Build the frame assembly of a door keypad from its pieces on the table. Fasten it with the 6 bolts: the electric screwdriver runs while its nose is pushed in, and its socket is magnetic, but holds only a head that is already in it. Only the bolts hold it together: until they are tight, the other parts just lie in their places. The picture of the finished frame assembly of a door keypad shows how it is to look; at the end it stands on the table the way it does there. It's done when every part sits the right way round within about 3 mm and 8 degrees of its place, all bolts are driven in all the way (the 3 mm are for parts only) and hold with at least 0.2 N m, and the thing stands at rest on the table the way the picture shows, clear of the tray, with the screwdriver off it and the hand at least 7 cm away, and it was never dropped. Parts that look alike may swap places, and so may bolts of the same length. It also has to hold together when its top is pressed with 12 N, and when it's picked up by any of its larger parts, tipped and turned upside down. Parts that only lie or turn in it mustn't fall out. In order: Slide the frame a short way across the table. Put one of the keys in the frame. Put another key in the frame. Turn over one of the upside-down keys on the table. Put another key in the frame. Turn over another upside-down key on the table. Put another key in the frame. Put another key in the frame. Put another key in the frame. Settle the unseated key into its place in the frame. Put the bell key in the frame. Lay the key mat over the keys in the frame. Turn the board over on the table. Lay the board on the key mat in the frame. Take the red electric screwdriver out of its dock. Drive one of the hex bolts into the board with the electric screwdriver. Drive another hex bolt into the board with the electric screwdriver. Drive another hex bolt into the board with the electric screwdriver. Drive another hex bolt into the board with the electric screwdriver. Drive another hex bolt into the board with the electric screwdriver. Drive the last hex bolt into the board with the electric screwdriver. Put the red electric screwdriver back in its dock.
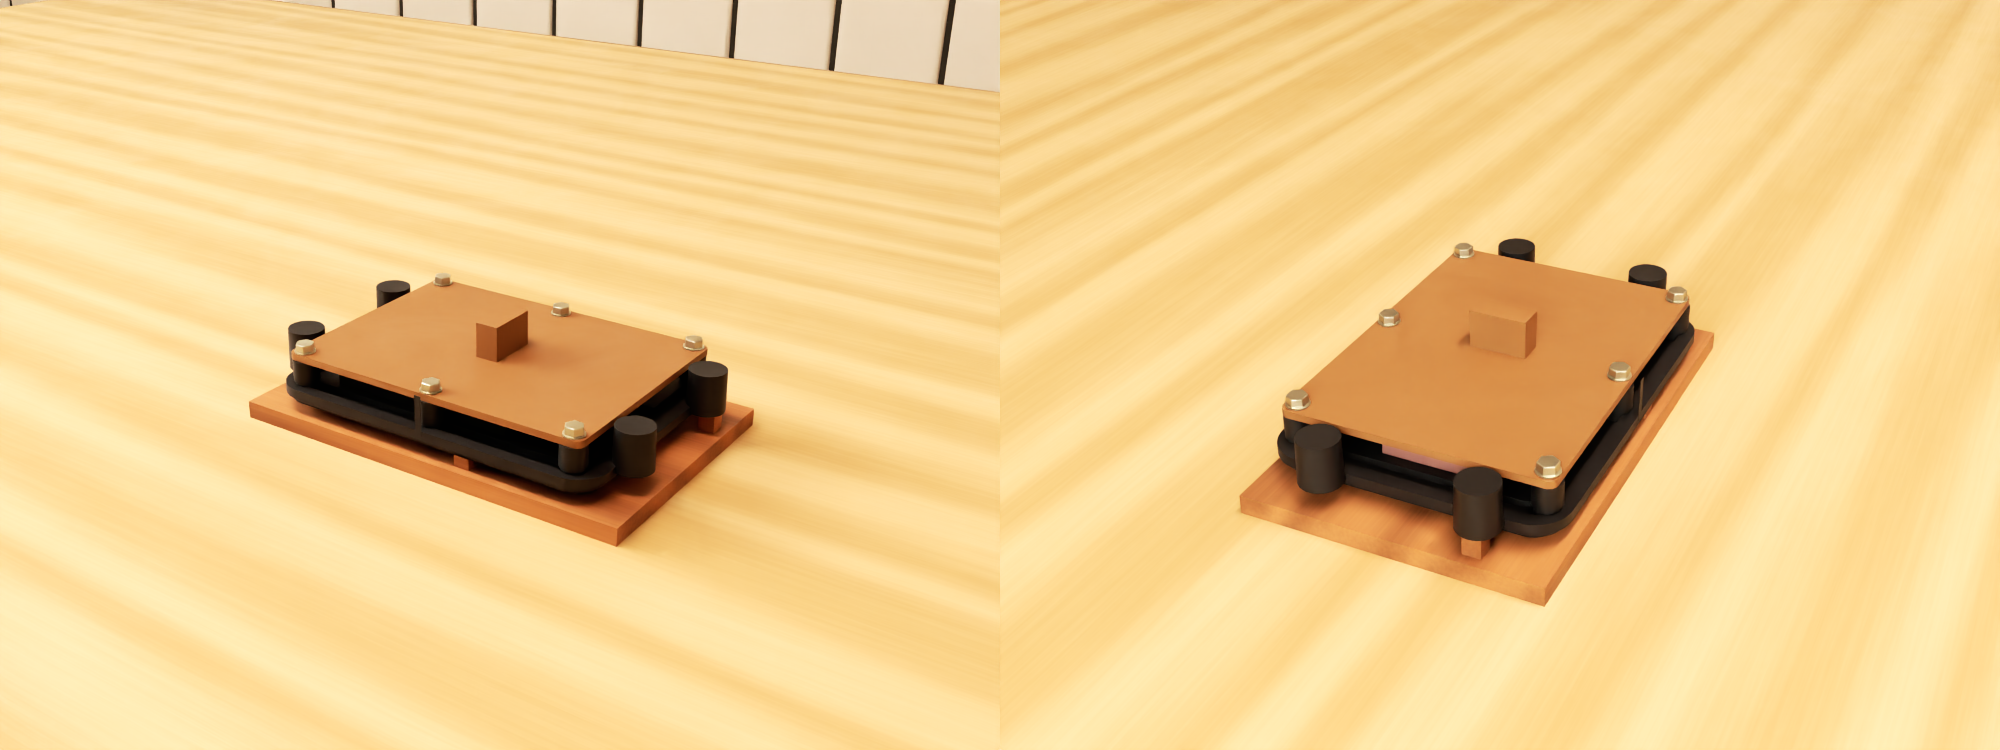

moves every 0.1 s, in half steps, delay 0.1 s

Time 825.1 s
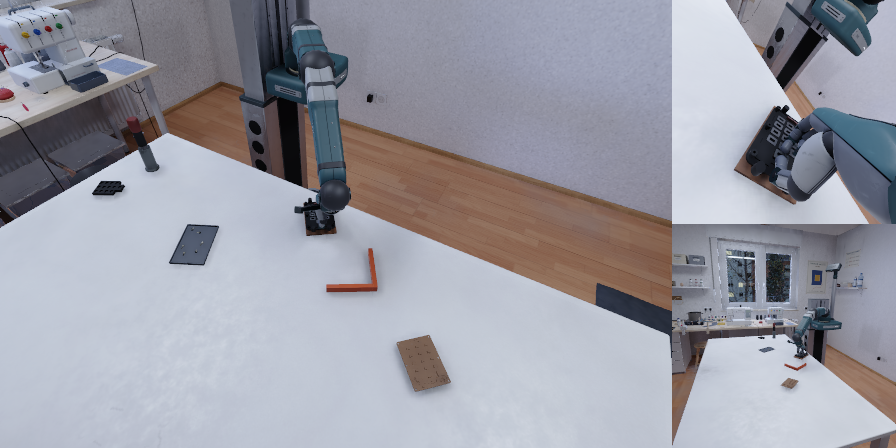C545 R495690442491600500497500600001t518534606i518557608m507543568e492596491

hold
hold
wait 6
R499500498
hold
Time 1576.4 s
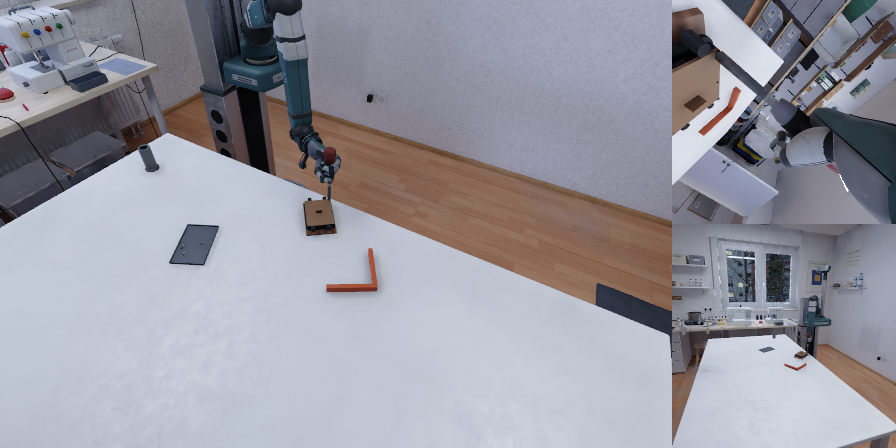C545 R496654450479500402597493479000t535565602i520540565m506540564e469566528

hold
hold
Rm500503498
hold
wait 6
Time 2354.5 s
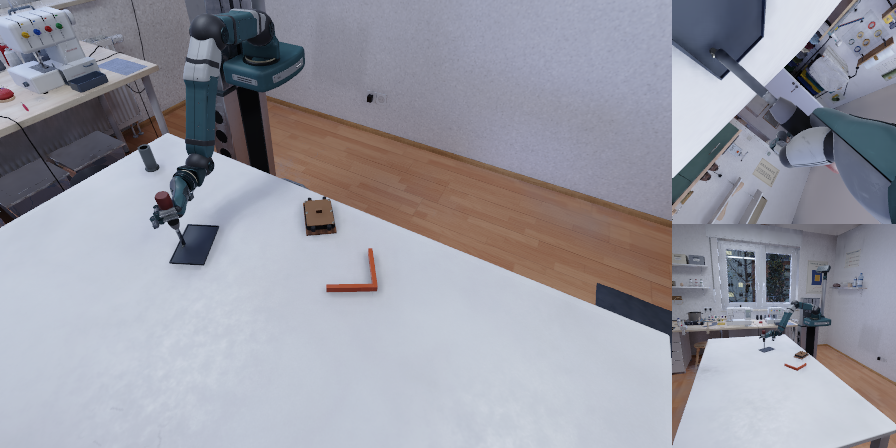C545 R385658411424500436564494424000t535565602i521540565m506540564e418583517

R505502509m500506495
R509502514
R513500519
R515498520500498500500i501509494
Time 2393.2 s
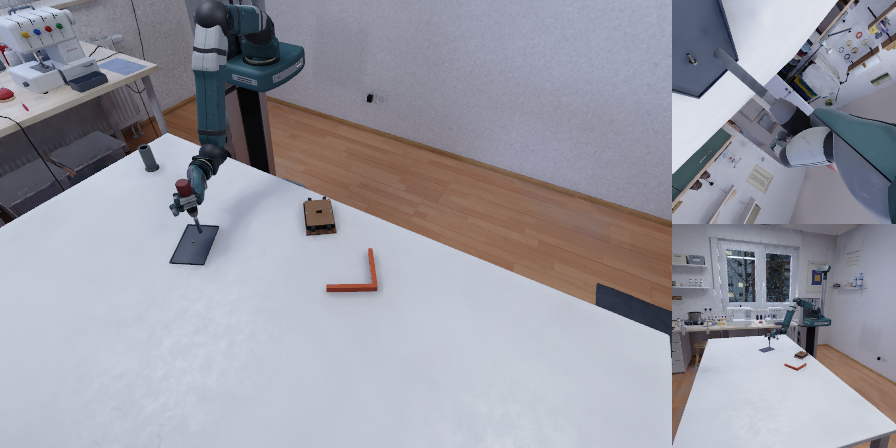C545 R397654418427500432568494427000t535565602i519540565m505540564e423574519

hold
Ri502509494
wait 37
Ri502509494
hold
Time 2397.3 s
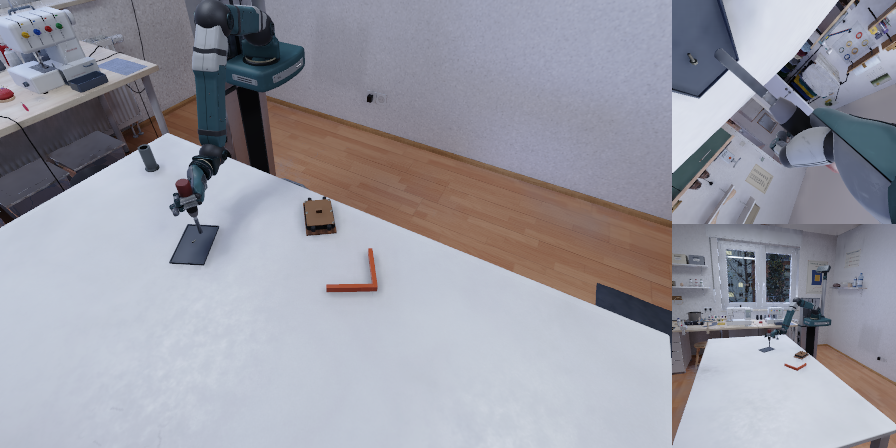C545 R397654419427500432568494427000t535565602i520540564m505540564e423574519

hold
hold
Ri501509494
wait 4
Ri501509494
hold
hold
hold
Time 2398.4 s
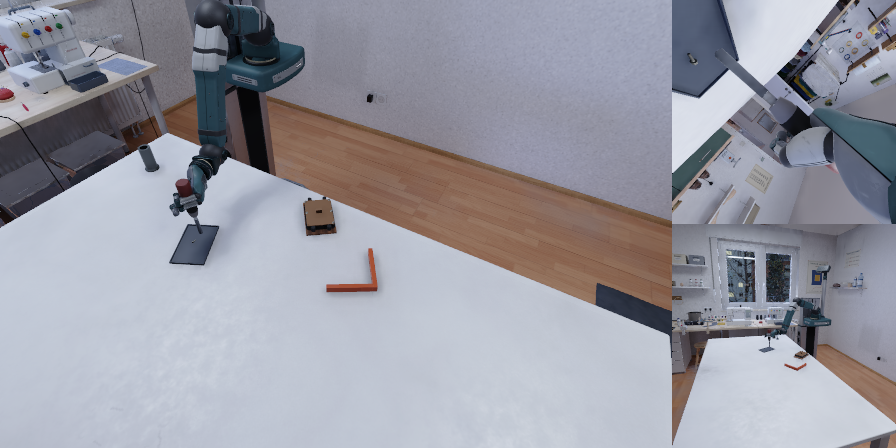C545 R397654419427500432568494427000t535565602i521540565m505540563e423574519

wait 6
Ri500509494
hold
hold
hold
hold
Ri502509494
hold
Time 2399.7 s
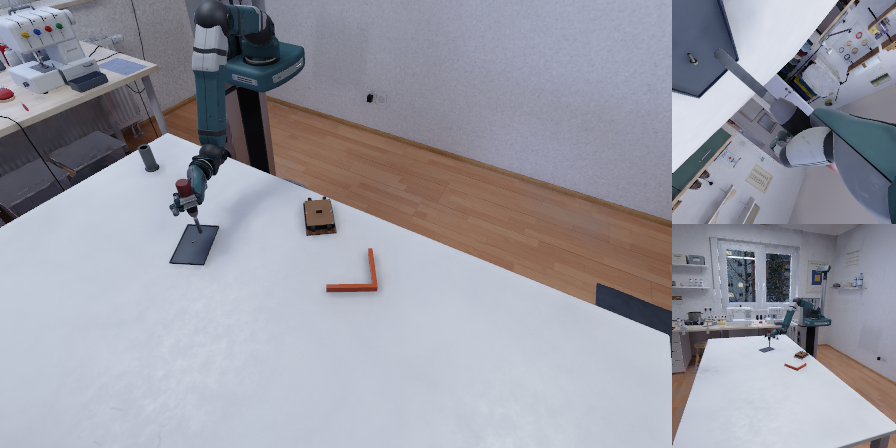C545 R397654419427500432568494427000t535565602i520540565m505540564e423574519

hold
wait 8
R499500498
R493504492
R488508485502502499500
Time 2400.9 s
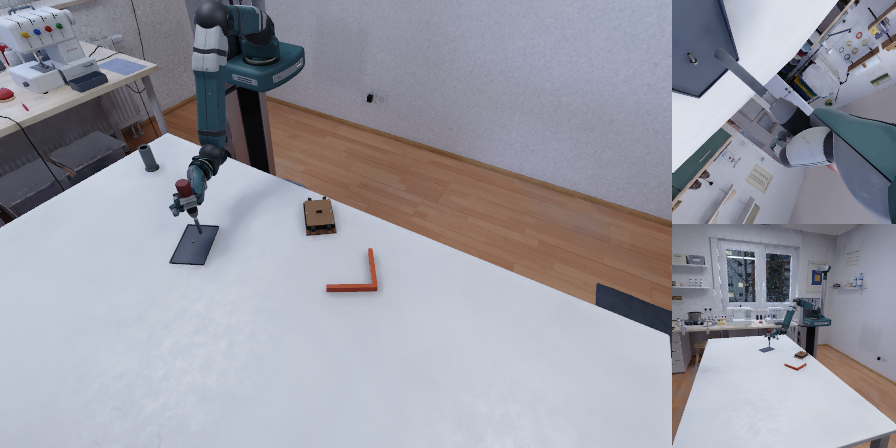C545 R397654418427500432568494427000t535565602i520540565m505540564e423575518

R488510483
R490512484
R494512487499500498500
R497512492
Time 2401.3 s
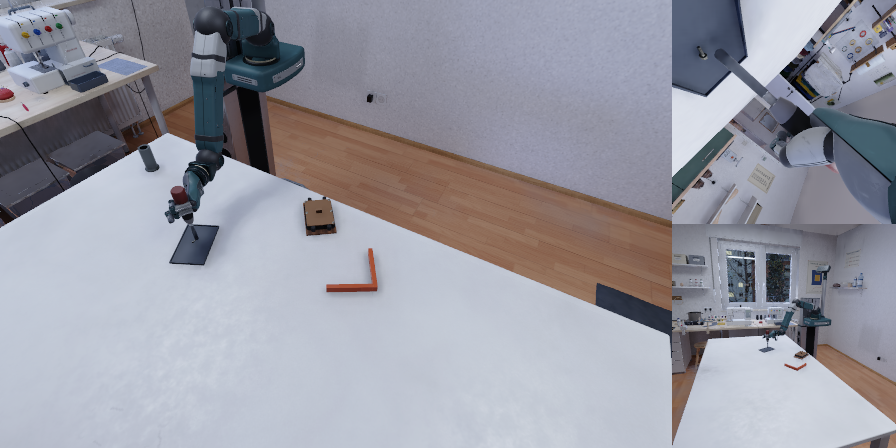C545 R394657414426500432567495426000t535565602i520540565m505540564e422579517

R499510498
R496504501
R492502503
R492500501502502499500
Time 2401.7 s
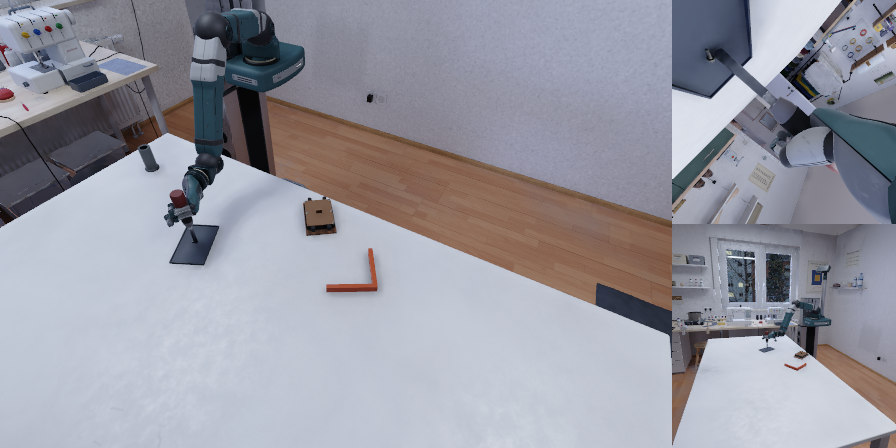C545 R393659414426500433567494426000t535565602i520540565m505540564e421581517

R490500501
R491500503m500506496
R493500505
R496498501499500498500
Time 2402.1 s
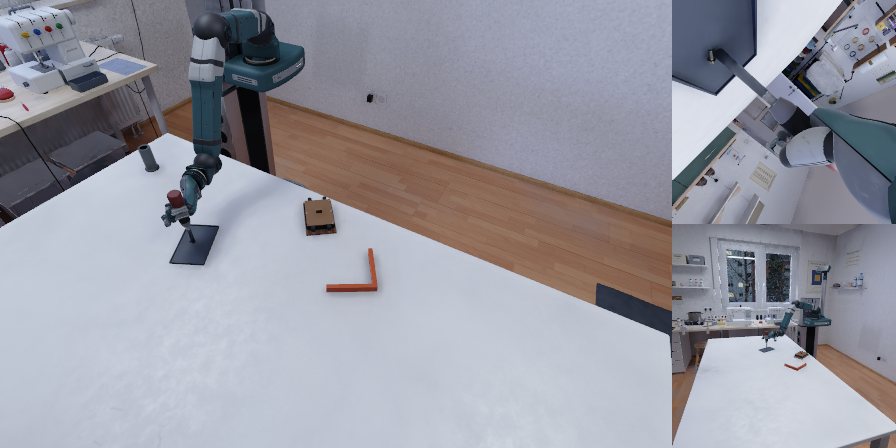C545 R391659414425500433566495425000t535565602i520540565m505540564e421581517

hold
R500496500
R502492499
R502488499
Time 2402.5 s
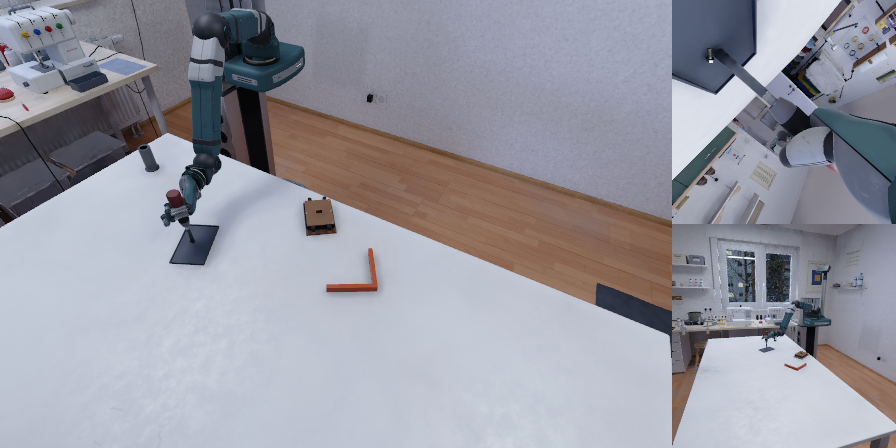C545 R391659414425500434566494425000t535565602i520540565m505540564e420581517

R504486505
R507486508
R510488509
R508494510500500500500
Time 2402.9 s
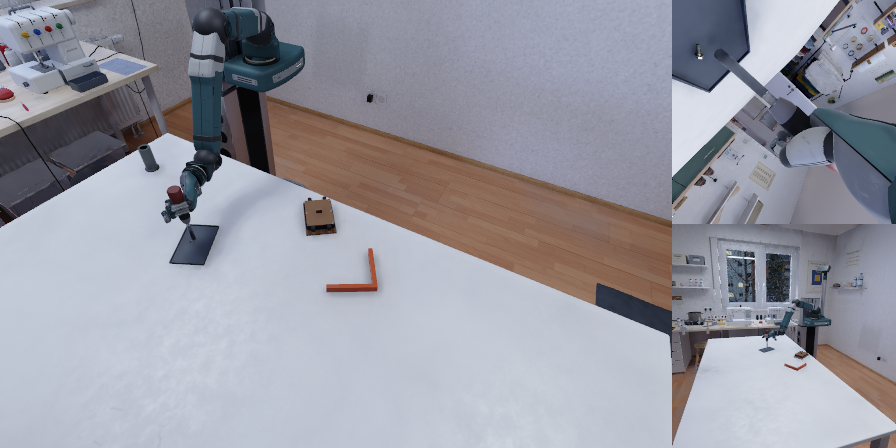C545 R392656415426500433567494426000t535565602i520540565m505540564e421579517

R505498507
hold
Ri501509494
R500498500
hold
hold
hold
Rm500506495
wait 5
Rm501506495
hold
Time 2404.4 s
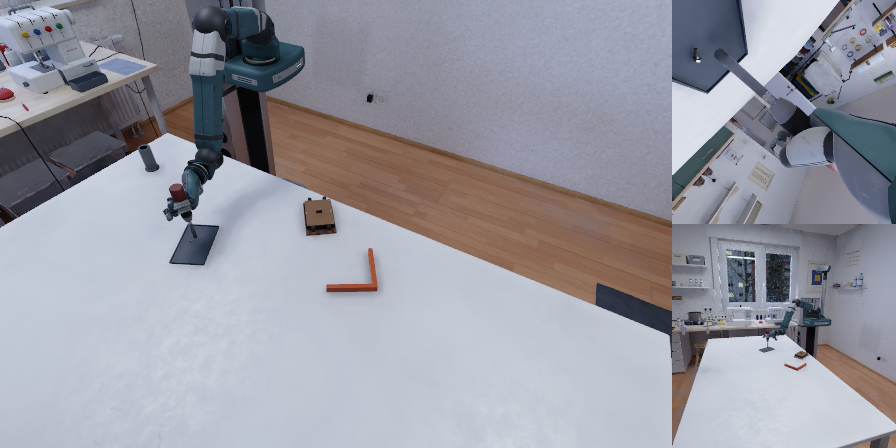C545 R393656416426499433567494426000t535565602i520540565m505540564e421578518

hold
hold
hold
Rm500506495
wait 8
Rm499506496
hold
hold
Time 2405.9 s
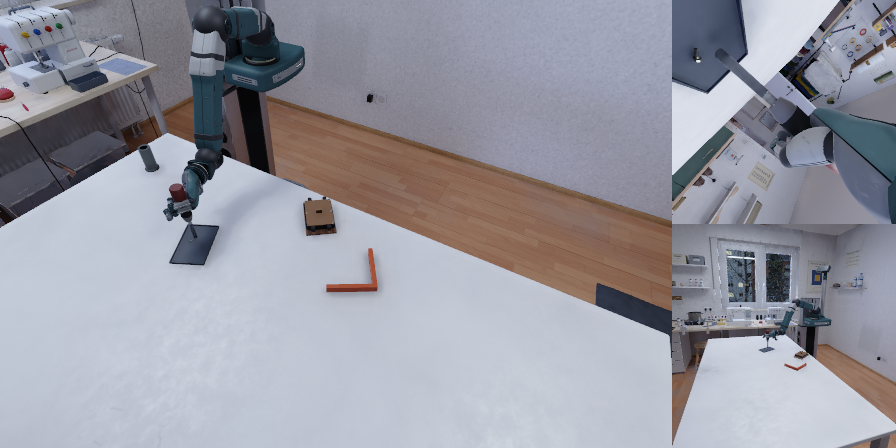C545 R393656416426499433567494426000t535565602i520540565m505540563e421578518

hold
R494500500
R482504498501502497500
R478506497501504497500m501506495
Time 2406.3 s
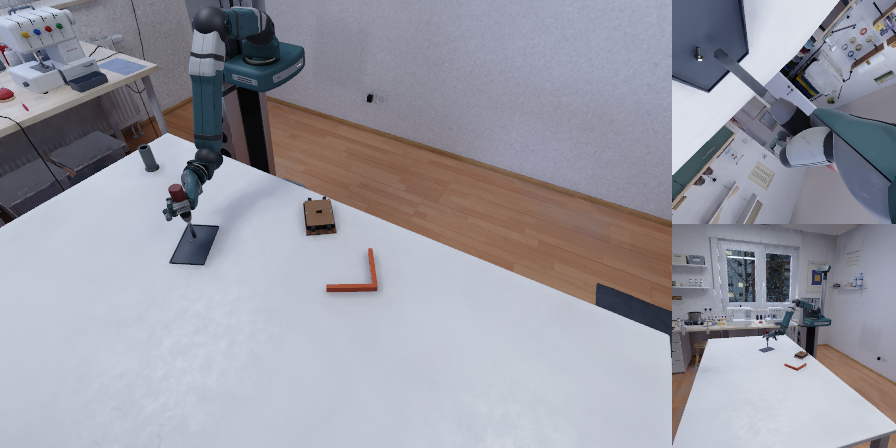C545 R392656416425500433567494426000t535565602i520540565m505540564e421578518

R482508498
R492508501
R501506504
R506502506
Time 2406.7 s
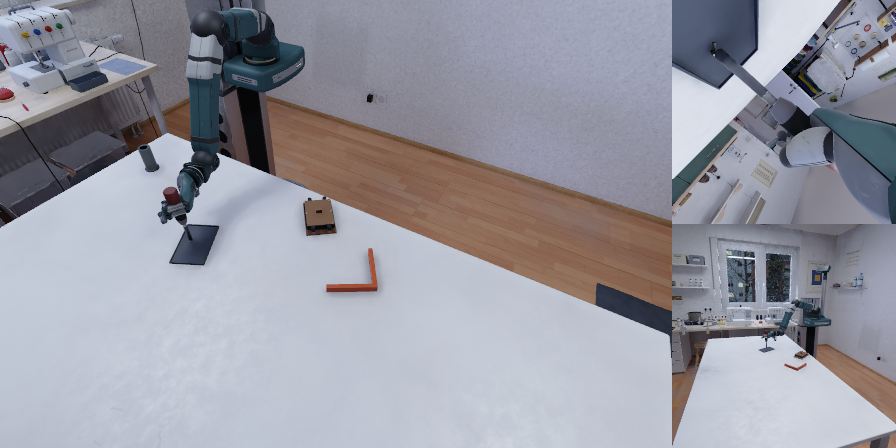C545 R389658416424500435565494425000t535565602i520540565m506540564e419580517

R512500511500498500500
R518500515
R521500518502498499500
R522500520502498499500
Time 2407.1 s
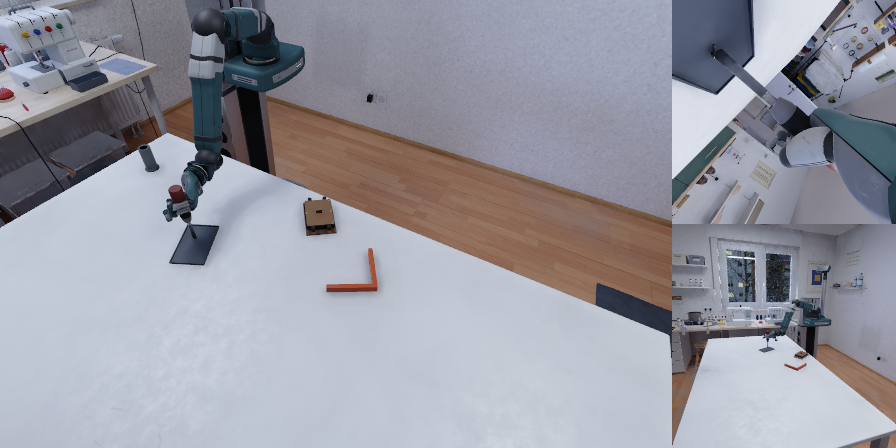C545 R392658418425500433566494425000t535565602i520540565m506540564e420579518

R522500520500498500500
R524500519500498500500
R524500519500496500500
R524500519
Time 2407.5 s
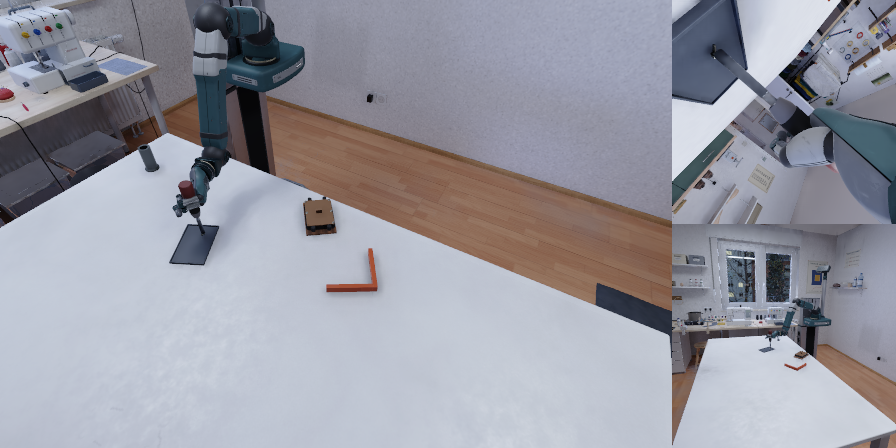C545 R397658423427500432568494427000t535565602i520540565m506540564e422576518

R522502520500496500500
R522502520
R521500518500498500500
R515500514500498500500
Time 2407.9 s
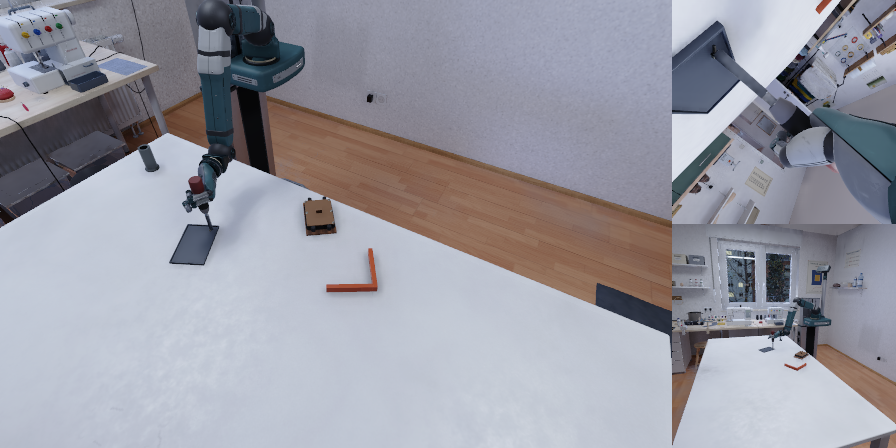C545 R402658427429500430570494429000t535565602i520540565m506540564e424574518

Rm500506495
R500498500
R499496498
R500492500
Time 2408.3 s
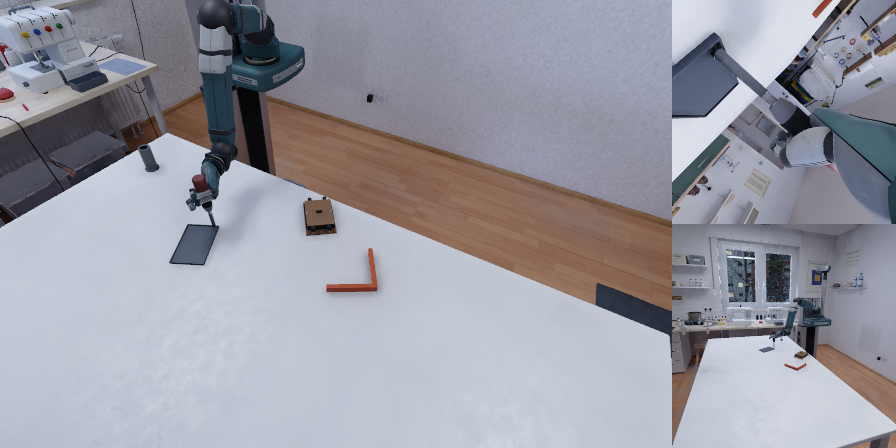C545 R404658428429500429570494429000t535565602i520540565m505540564e425573519

R500488500
R504488501
R511488500500498500500
R515490501
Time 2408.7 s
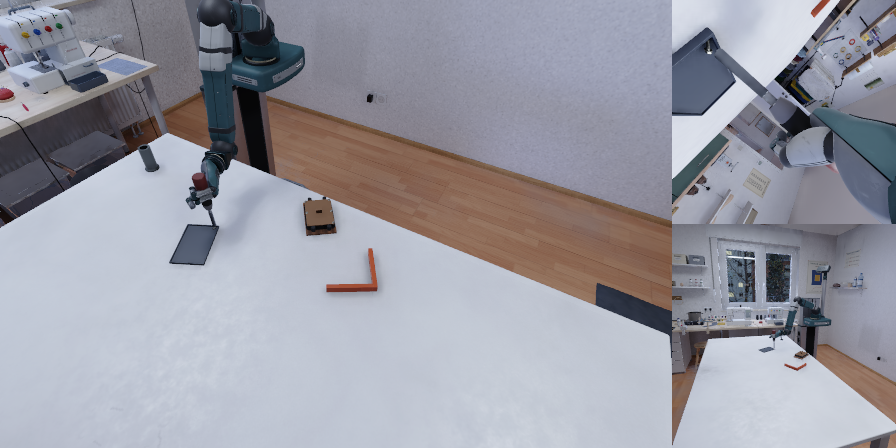C545 R404656428429500429571494430000t535565602i520540565m505540564e425572519

R515496501501498497500i502509494
R511498500501498497500
hold
hold
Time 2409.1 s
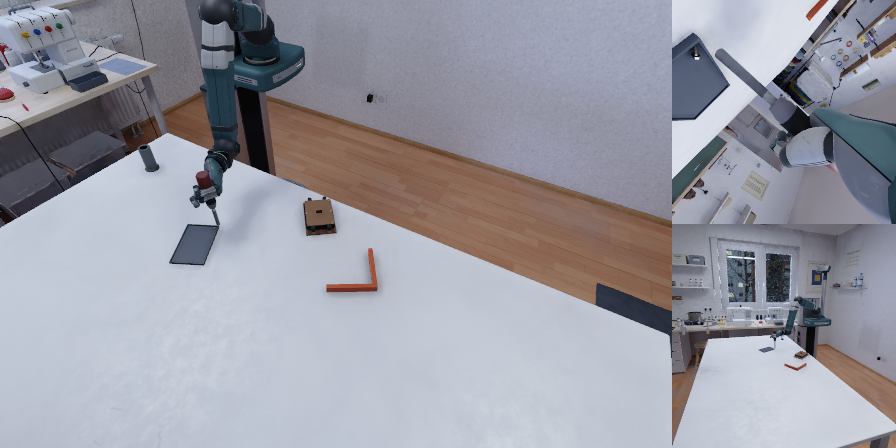C545 R407655428430500428572494431000t535565602i521540565m506540563e427571519

hold
hold
hold
Ri501509494
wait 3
Ri500509494
hold
hold
Rm500506496
hold
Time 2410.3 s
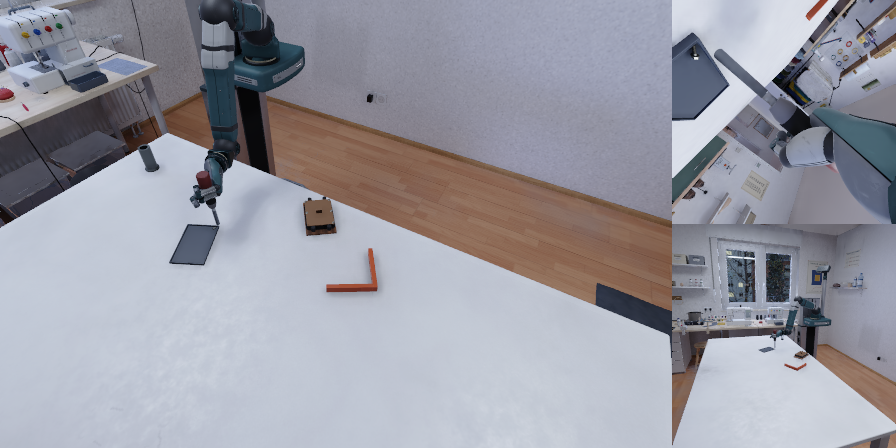C545 R407655428430500428572494431000t535565602i520540565m505540563e427571519

hold
hold
Ri502509494
hold
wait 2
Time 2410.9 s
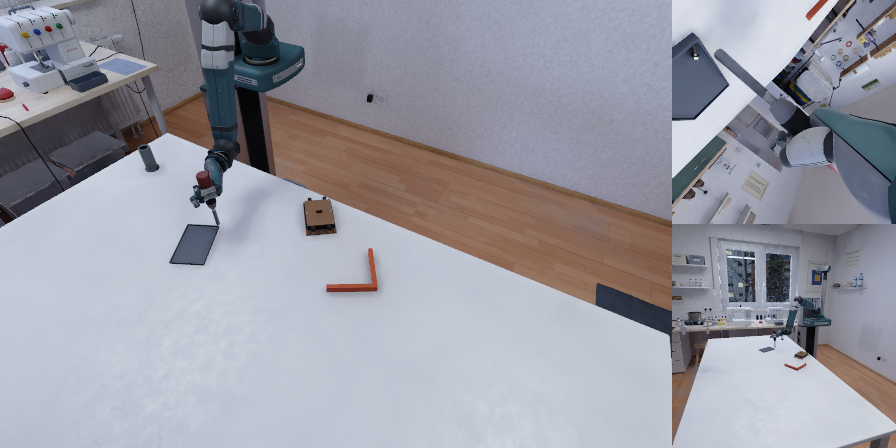C545 R407655428430500428572494431000t535565602i520540565m505540564e427571519

hold
hold
hold
Rm500506495
hold
hold
Ri501509493
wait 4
